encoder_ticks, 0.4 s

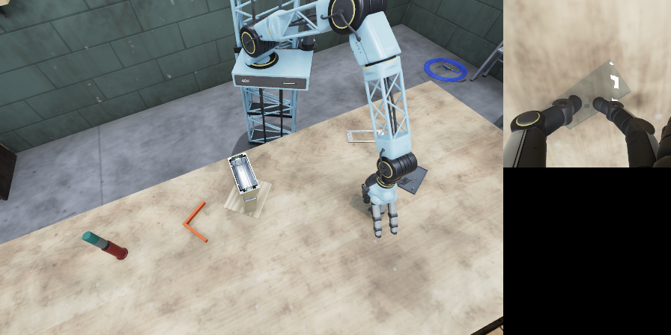R joints -51 57 -10 85 13 39 12, 603 532 31, 0 0 -100, 92 39 0, 16, tips 0 -20 175, 30 125 157, 0 19 178, -30 125 157. Torso joints 527. Base. Camera 1110 251 970, -53 -20 -82, -21 97 -10
1465,2700,1931,3016,2201,2488,2188,16,0,-20,175,30,125,157,0,19,178,-30,125,157,527,0,0,2048

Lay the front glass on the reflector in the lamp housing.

1466,2707,1933,3012,2201,2484,2189,17,0,-21,176,30,125,157,0,19,178,-30,125,157,527,0,0,2048
